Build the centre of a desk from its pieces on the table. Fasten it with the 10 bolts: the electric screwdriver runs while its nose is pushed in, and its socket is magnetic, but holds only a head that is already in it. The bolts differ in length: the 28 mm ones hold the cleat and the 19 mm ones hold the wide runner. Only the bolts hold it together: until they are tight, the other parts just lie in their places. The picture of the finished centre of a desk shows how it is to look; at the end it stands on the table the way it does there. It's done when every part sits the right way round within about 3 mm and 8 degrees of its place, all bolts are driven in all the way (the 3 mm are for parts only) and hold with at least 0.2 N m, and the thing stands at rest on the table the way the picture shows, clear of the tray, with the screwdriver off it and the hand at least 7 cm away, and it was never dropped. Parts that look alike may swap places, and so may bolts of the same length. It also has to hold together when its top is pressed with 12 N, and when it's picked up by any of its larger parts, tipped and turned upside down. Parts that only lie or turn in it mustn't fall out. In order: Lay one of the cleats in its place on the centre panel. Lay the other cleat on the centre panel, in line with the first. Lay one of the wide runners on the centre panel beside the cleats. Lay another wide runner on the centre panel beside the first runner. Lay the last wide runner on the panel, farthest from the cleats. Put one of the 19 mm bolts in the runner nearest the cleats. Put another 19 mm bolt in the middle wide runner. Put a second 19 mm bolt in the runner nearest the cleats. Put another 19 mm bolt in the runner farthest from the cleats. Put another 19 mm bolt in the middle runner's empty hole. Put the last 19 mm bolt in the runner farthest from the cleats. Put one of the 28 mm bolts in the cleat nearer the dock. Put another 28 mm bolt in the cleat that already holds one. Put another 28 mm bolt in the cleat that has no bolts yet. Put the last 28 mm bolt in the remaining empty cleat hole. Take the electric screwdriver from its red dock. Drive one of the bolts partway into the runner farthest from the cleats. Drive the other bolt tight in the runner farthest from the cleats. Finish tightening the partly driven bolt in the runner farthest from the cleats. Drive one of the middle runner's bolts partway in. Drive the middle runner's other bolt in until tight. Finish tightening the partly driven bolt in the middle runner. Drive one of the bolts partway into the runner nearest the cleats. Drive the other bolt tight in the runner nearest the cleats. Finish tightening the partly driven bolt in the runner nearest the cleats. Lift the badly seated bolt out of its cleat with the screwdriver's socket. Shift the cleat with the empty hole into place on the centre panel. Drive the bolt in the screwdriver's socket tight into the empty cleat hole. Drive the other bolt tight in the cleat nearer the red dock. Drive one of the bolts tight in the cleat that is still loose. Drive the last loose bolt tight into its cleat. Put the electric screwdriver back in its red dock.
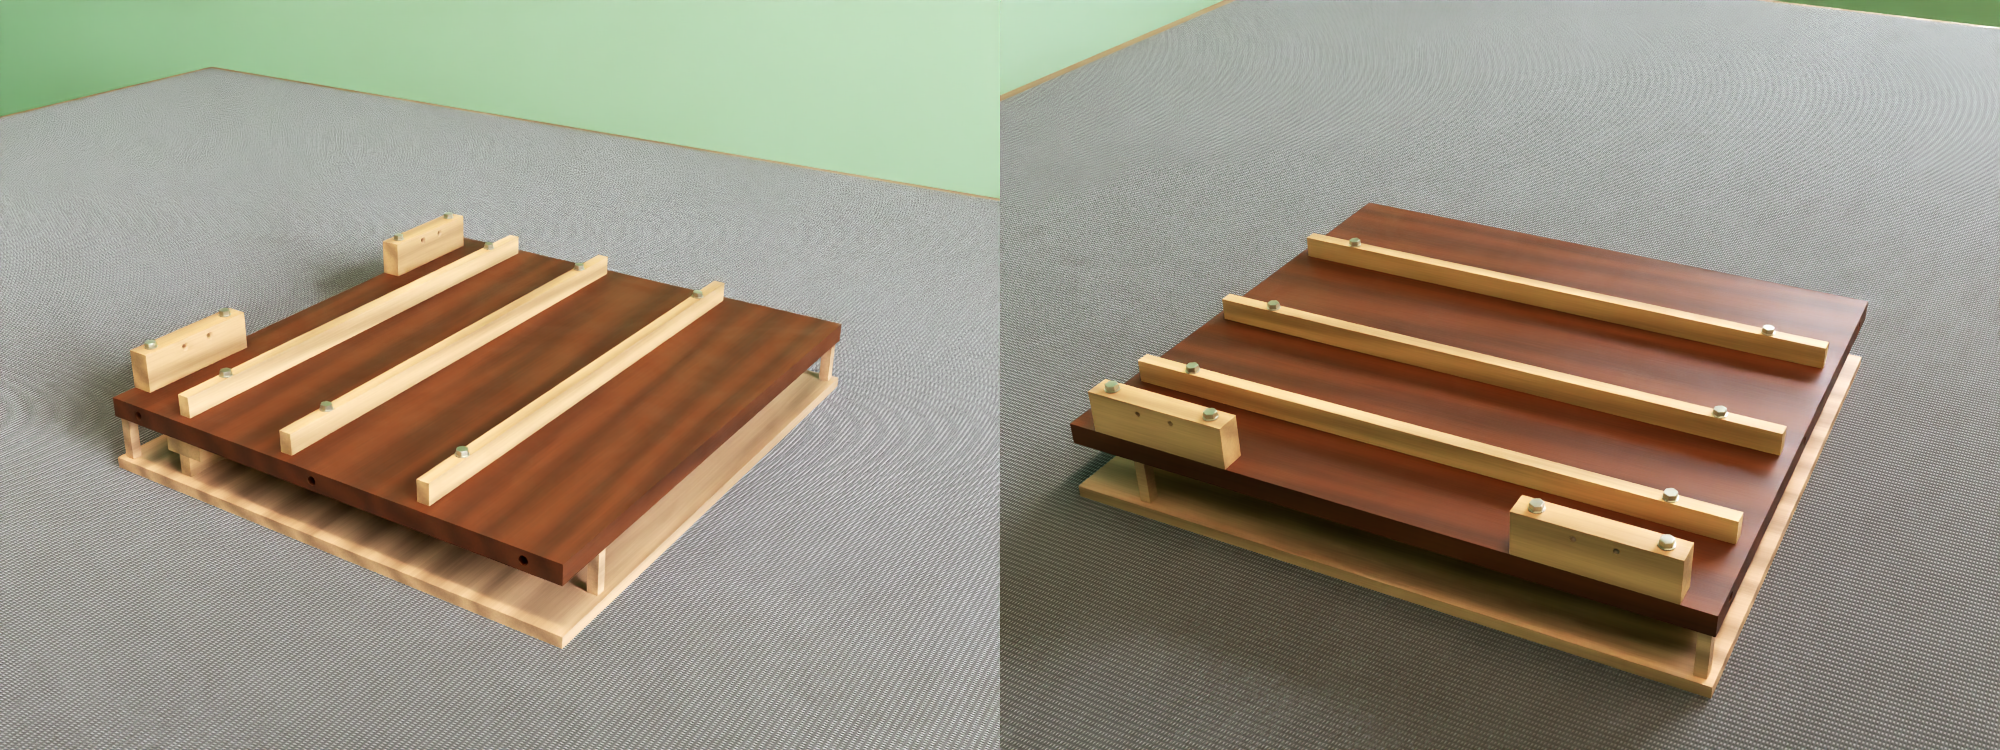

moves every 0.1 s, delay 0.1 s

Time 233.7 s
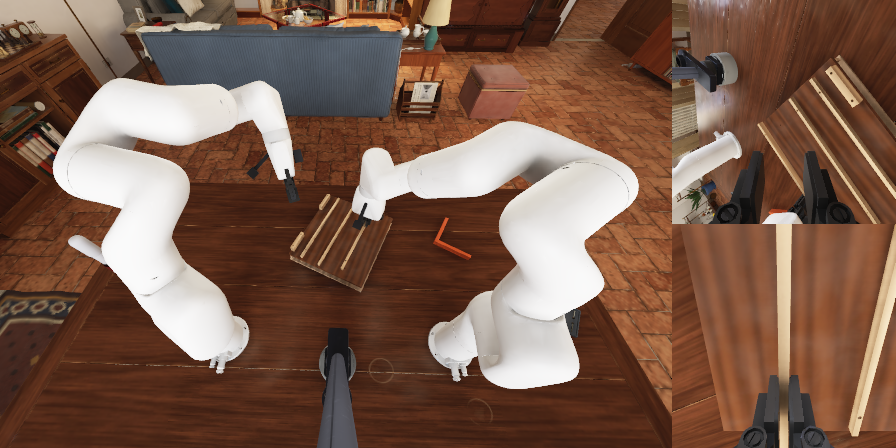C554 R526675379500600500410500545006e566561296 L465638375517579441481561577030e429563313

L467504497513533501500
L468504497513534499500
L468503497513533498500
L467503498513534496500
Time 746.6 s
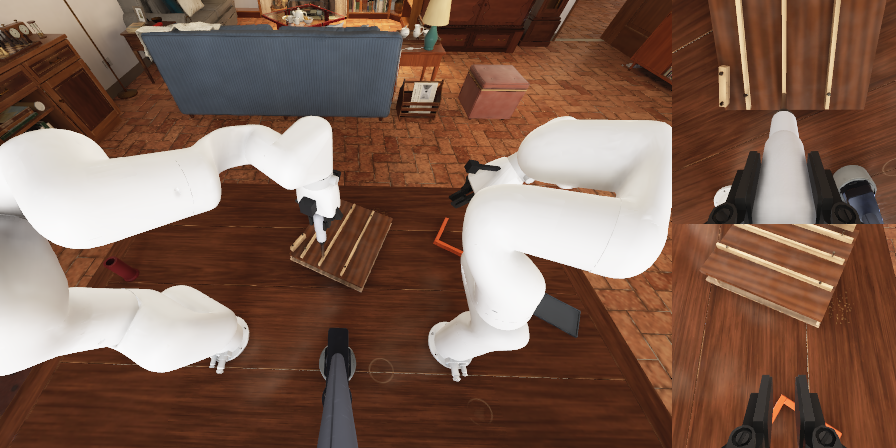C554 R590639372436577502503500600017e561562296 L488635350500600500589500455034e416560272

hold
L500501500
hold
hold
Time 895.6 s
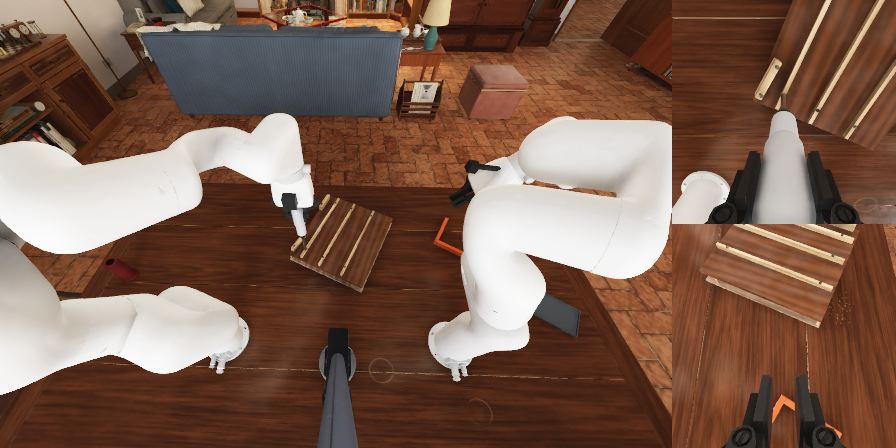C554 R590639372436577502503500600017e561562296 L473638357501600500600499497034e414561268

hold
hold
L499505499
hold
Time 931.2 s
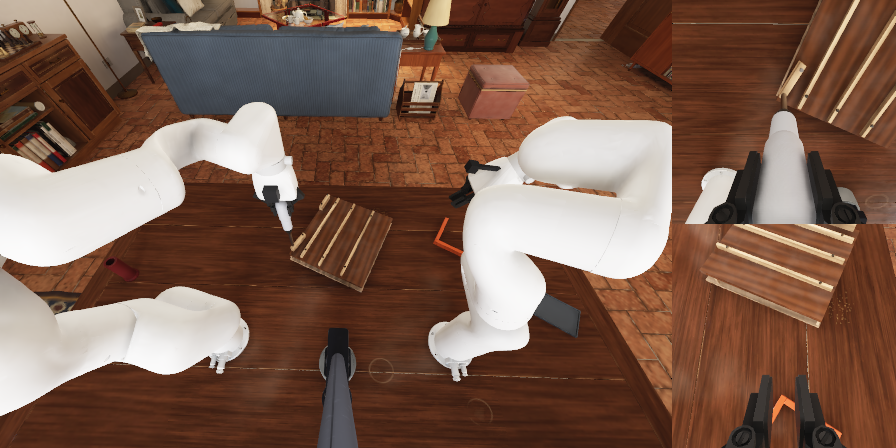C554 R590639372436577502503500600017e561562296 L462634359501600500600499497034e414562264

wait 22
L500499501
L500498501
L500497501
L500495500
L501494500
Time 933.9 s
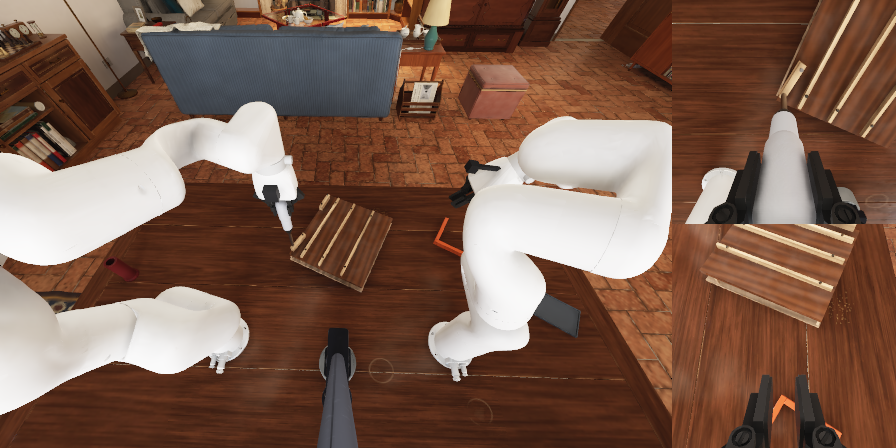C554 R590639372436577502503500600017e561562296 L462633359501600500600499497034e414562264

L501495500
L500496499
hold
L500497500
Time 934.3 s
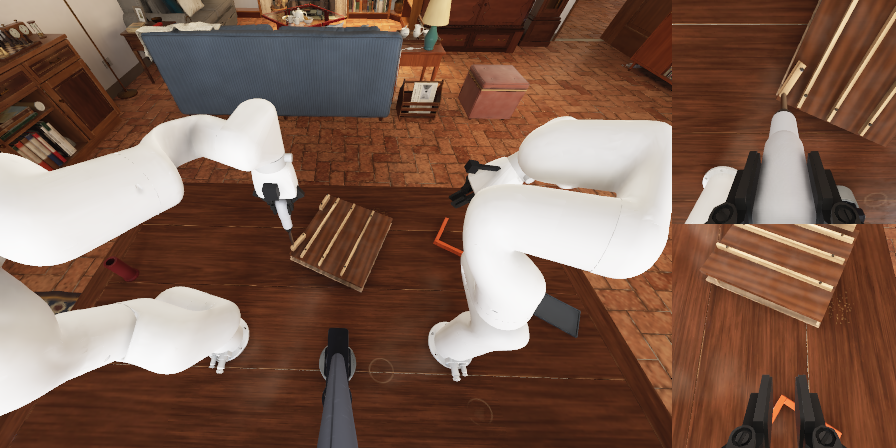C554 R590639372436577502503500600017e561562296 L462632359500600500600500497034e414562264

hold
L500498501
hold
hold
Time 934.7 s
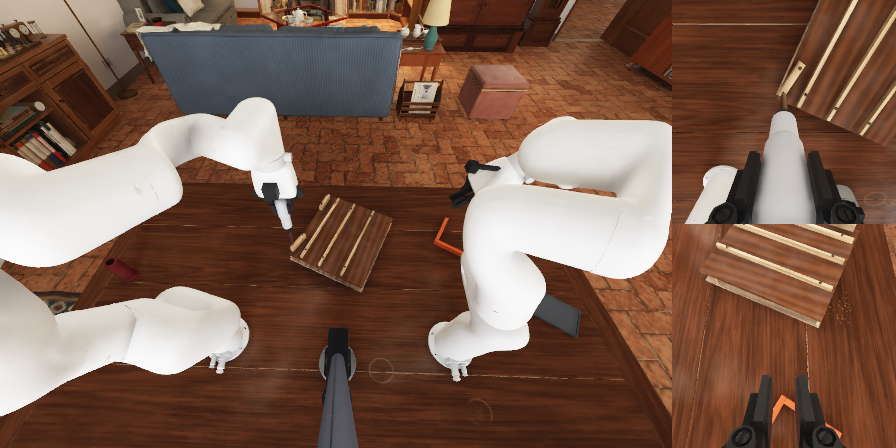C554 R590639372436577502503500600017e561562296 L462631359500600500600500497034e414562264

hold
hold
hold
hold
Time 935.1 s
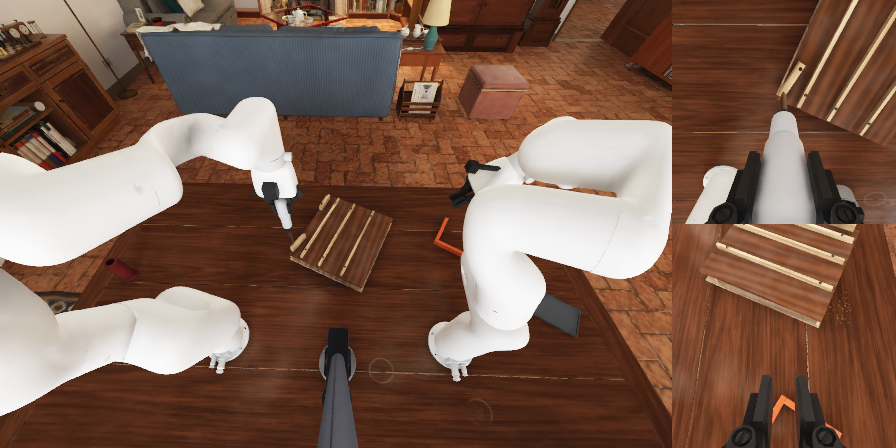C554 R590639372436577502503500600017e561562296 L462631359501600500600499497034e414562264

hold
hold
hold
hold
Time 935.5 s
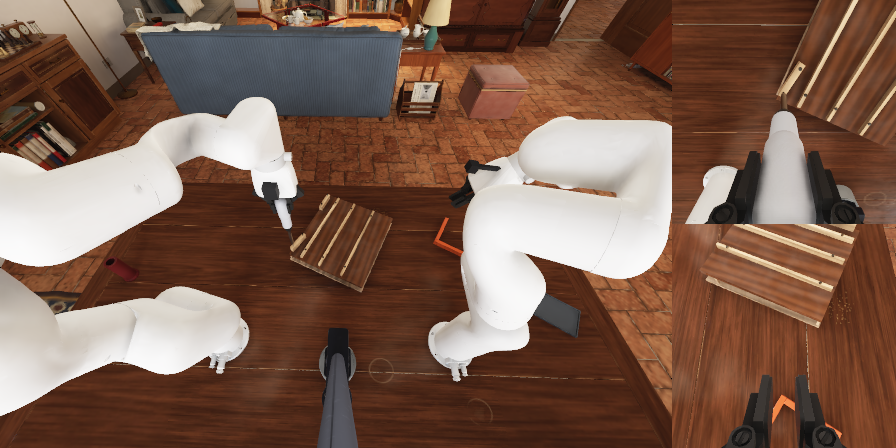C554 R590639372436577502503500600017e561562296 L462631359501600500600499497034e414562264

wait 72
L500498500
L500496500
L499493500
L499490500
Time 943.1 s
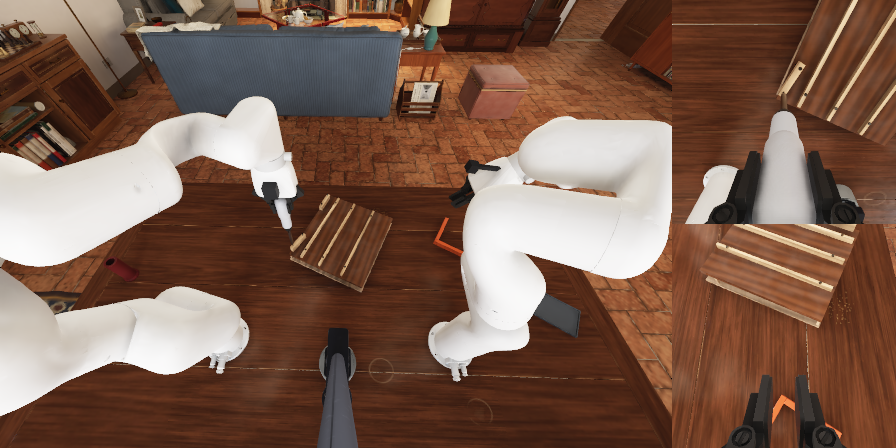C554 R590639372436577502503500600017e561562296 L462631359501600500600499497034e414562264

L499490500
L500491500
R498500499500499499505 L500492500
R494501499501495497500 L500491500
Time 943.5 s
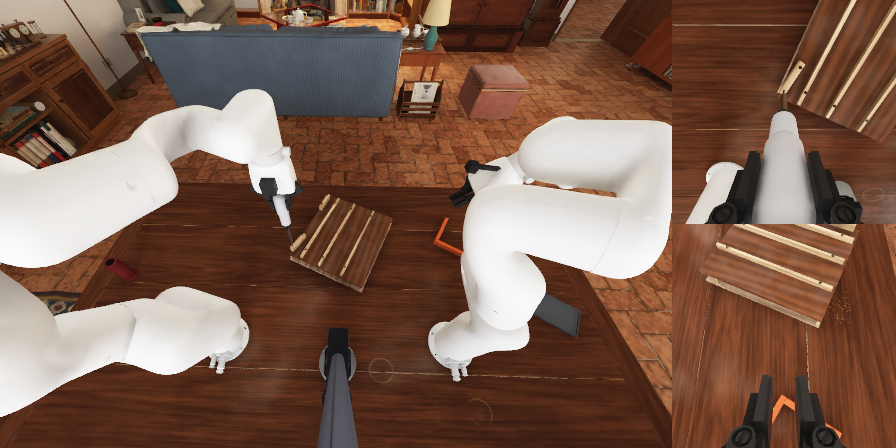C554 R590639372436577502503500600017e561562296 L462627359501600500600499497034e414562263

R488503499502489493500 L497489500
R481505498503482488500 L492484502
R475506498504477485504e468512490 L483483505
R472507497506474483500 L471486508
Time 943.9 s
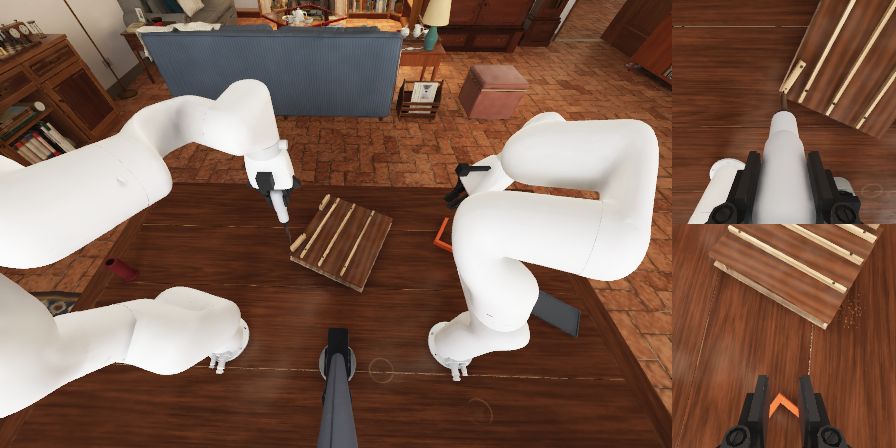C554 R585640371444583495487497599022e556564295 L460622359500600500600500497034e414562263

R472507497507472483500 L461491510
R471506499508472483500 L455495509
R471506500509472485500e472518473 L452498507
R470506500510471487500 L451500504
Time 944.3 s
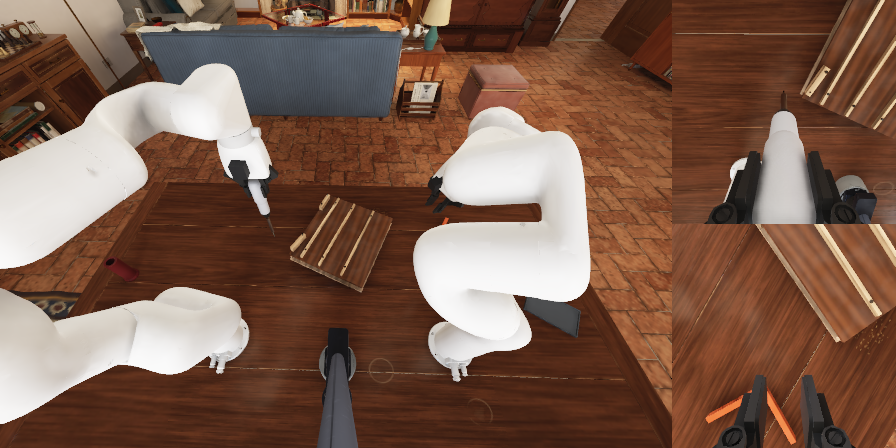C554 R573643370471595486448496585026e542571286 L445618363501600500600499497034e413563261

R471507499510471489506 L451500502
R469507498510469490500e488516466 L449498501
R469507497509469493500 L450498500
R466507498507468495497 L449498497
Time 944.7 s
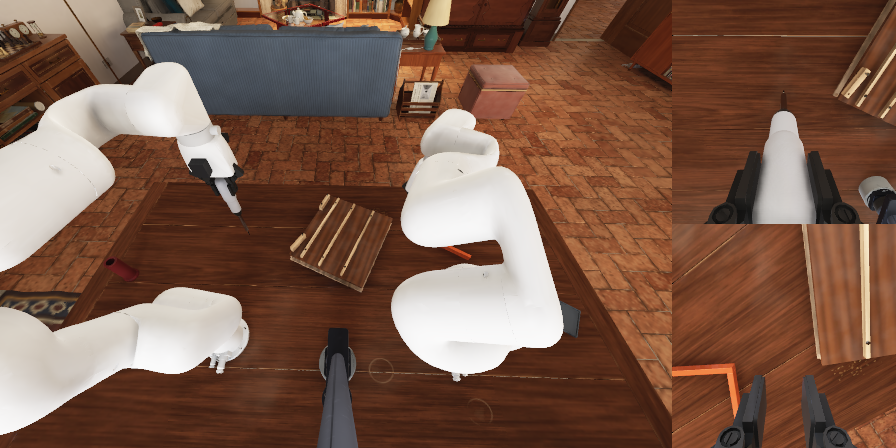C554 R560646370493600493415498553031e534578273 L423618364501600500600499497034e412564259

R466507499505468497500e504502481 L451499495
R465507499503467499500 L454499494
R464507499501466500500e509494493 L460500494
R466508499500467500500 L471498496
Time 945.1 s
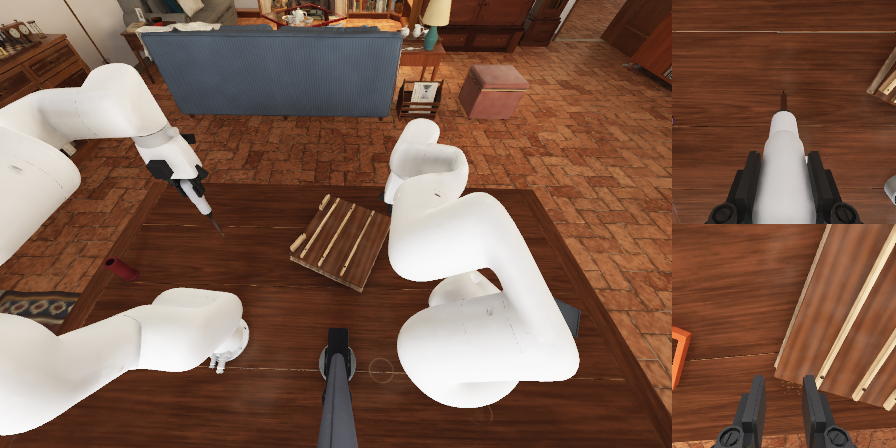C554 R545649370500600500400500506028e536579264 L402618362501600500600499497034e412565257

R465508498500466500500 L482497498
R465507497501467500500e510492501 L493498499
R464507497501467501500 L498499500
R463507498500466501500
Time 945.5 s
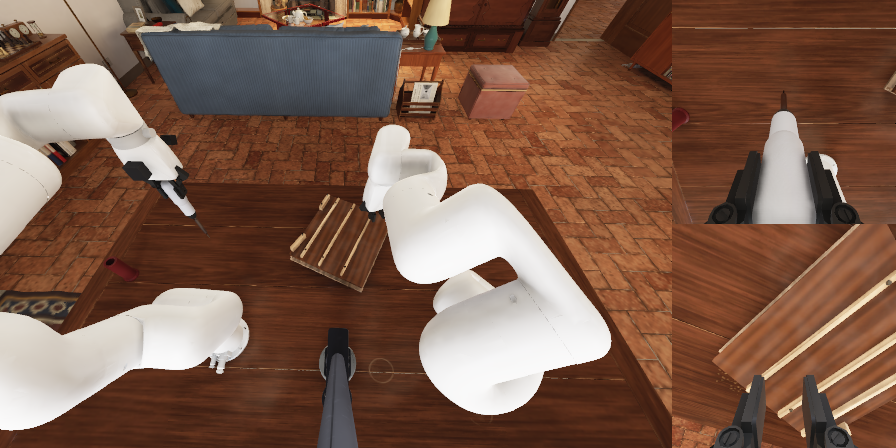C554 R530653369500600500410500457028e540575264 L393618361501600500600499497034e412565257

R467506499500468500500e507492510
R465506498500467500500
R466507498500467500500
R466507498501467501500e504495513
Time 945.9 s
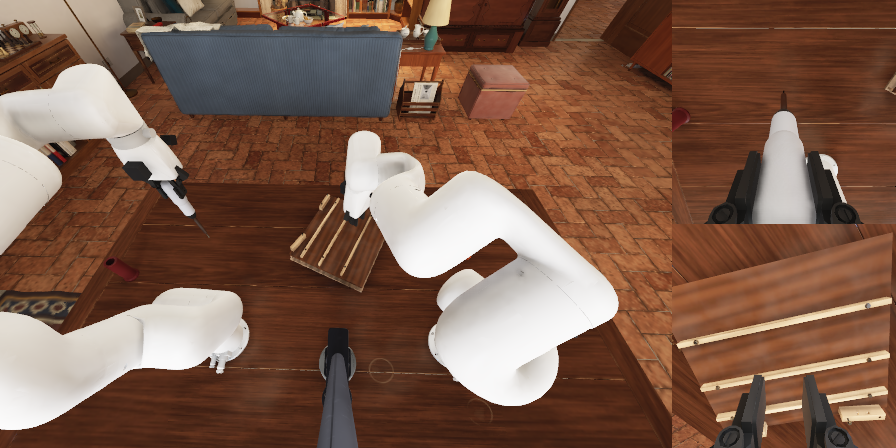C554 R514656368500600499442500418028e544571268 L393618361500600500600500497034e412565257

R464507496500467501500
R465507497500468500500
R465507498501467500500
R462507496501466501500
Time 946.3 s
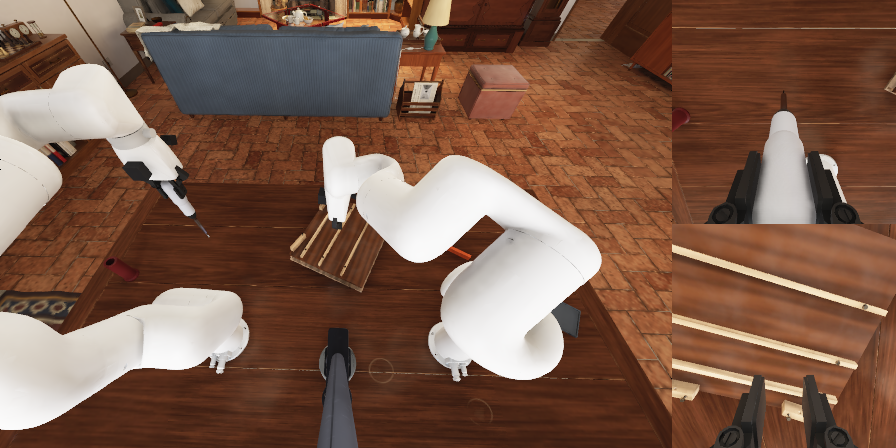C554 R499659367500600499489499401028e545569275 L393618361500600500600500497034e412565257

R465506498500468501500
R464505498500467500500
R463506497500466500500
R466507499500467501500
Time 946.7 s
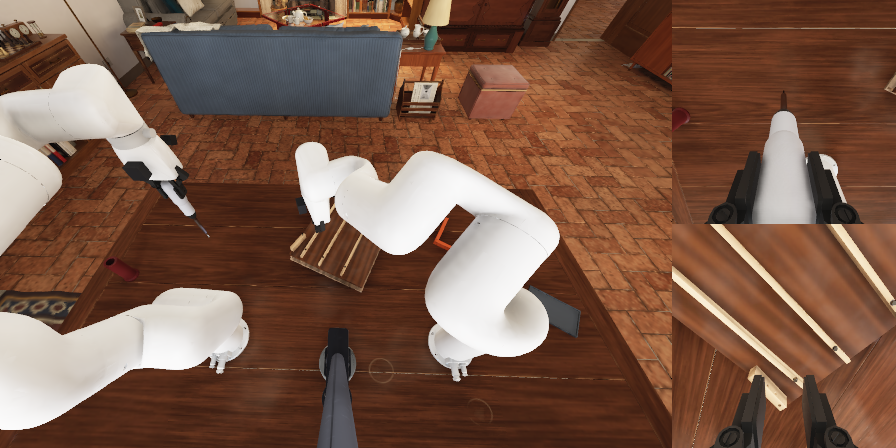C554 R483662365501600499539499408028e541571280 L393618361500600500600500497034e412565257

R471511500500469501500
R475514498500474501500
R480515498500481500500
R489512501501490500500
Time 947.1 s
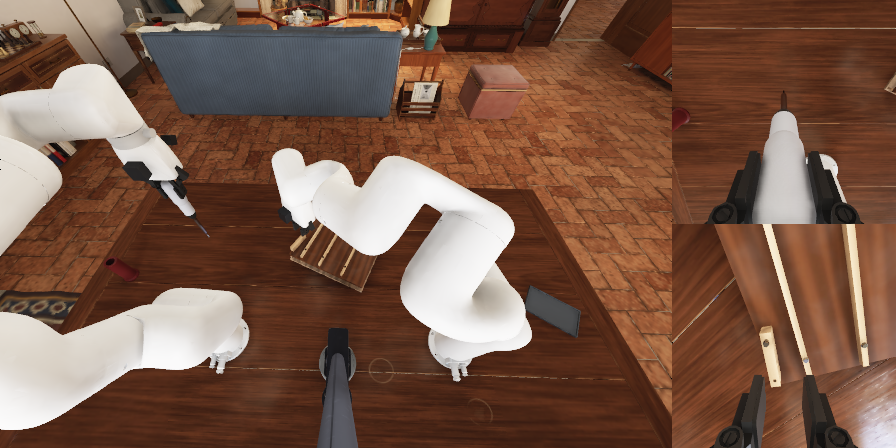C554 R470666365500600499576499435028e534576285 L393618361500600500600500497034e412565257

R495509502501495501500
R499505501500498501500
hold
hold
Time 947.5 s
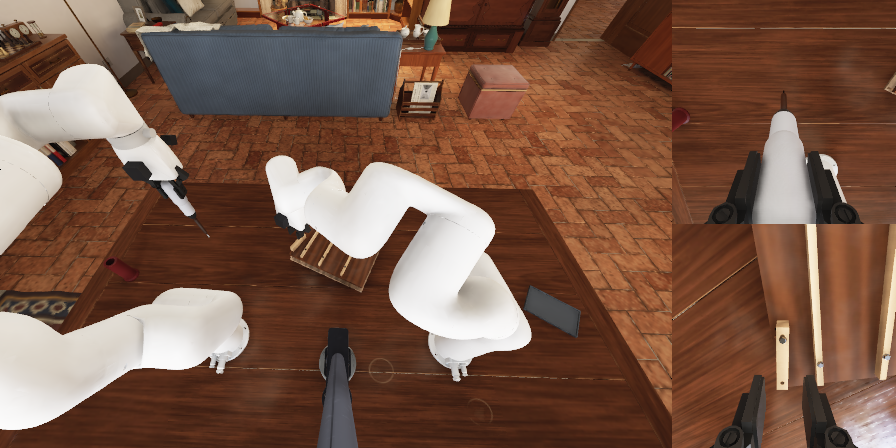C554 R466670365500600500583500444028e532579286 L393618361501600500600499497034e412565257

R500500500
hold
hold
hold
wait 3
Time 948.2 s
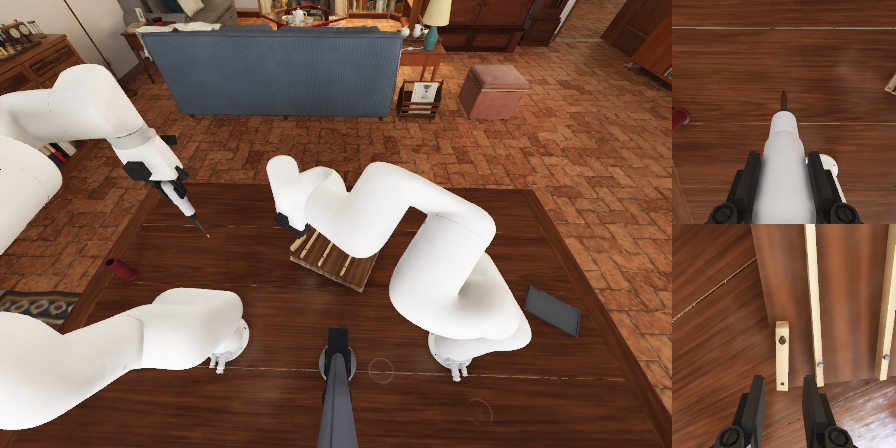C554 R467670365500600500583500444028e532578286 L393618361501600500600499497034e412565257

hold
hold
hold
hold
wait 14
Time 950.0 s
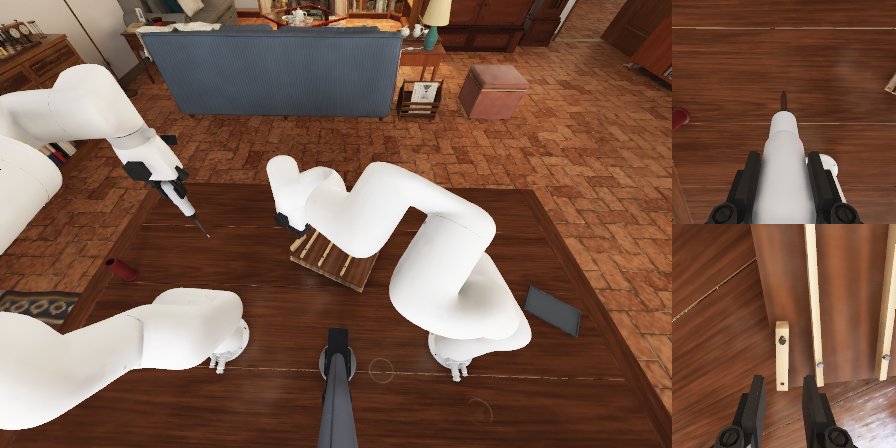C554 R467670365500600500583500444028e532578286 L393618361501600500600499497034e412565257

hold
hold
hold
hold
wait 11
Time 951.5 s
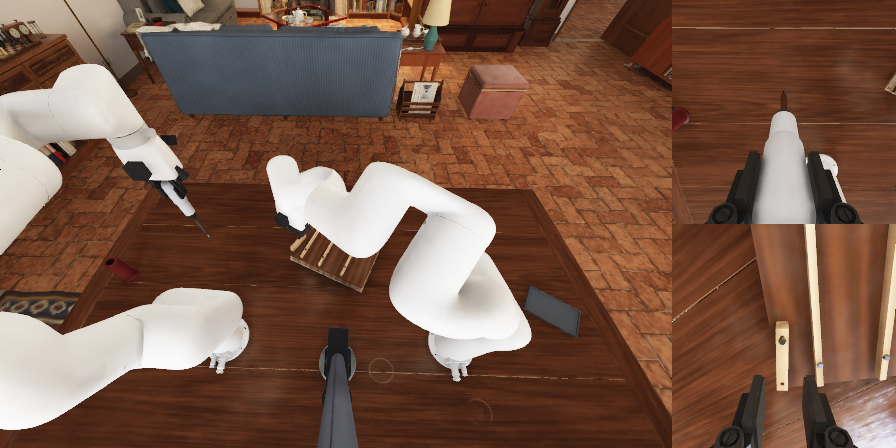C554 R467670365500600500583500444028e532578286 L393618361501600500600499497034e412565257

hold
hold
hold
hold
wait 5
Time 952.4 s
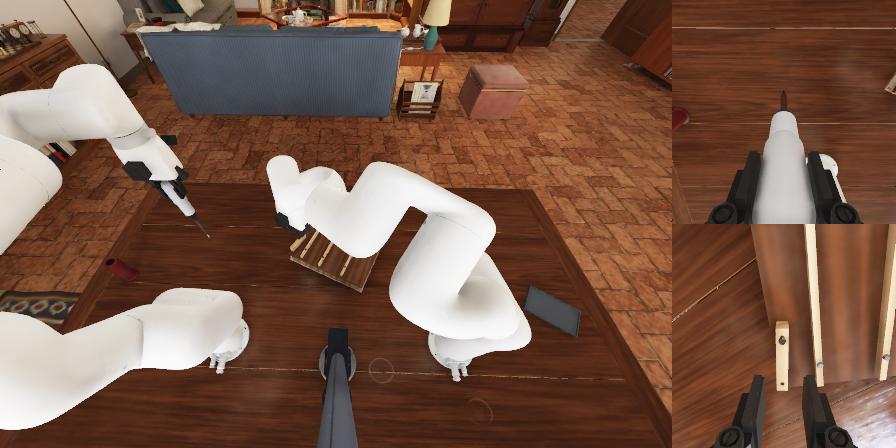C554 R467670365500600500583500444028e532578286 L393618361501600500600499497034e412565257

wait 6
R500501500
R499504500
R499510500
R499516500
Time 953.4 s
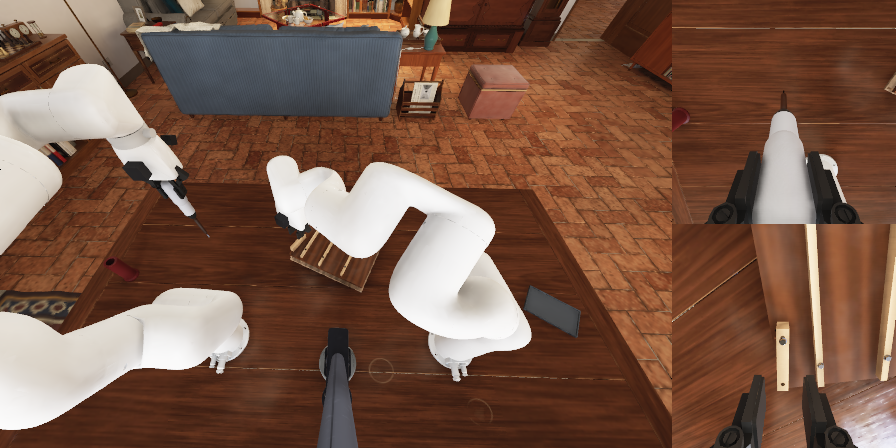C554 R466671365500600500583500444028e532579286 L393618361501600500600499497034e412565257

R500520500501500500500
R499519499
R498516499
R500514500
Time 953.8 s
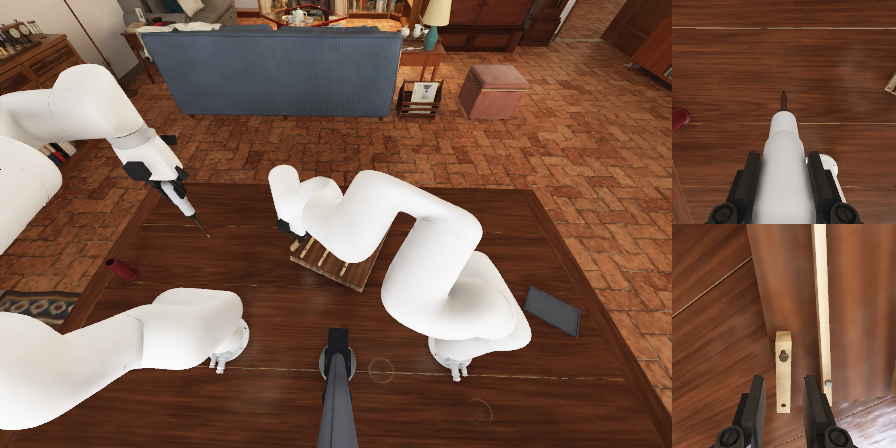C554 R466678365500600500583500444028e529581286 L393618361501600500600499497034e412565257

R500511500
R500508500
R500505499
hold
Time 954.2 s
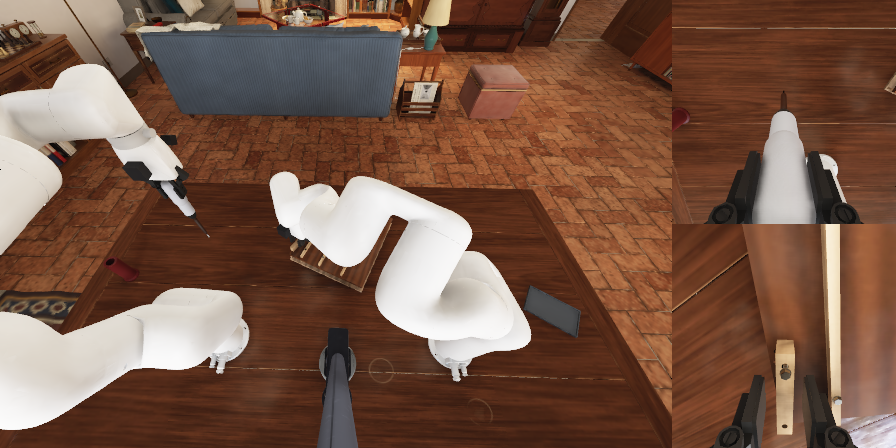C554 R466683365500600501583500444028e527583286 L393618361501600500600499497034e412565257

hold
R500500500500500500472
hold
hold
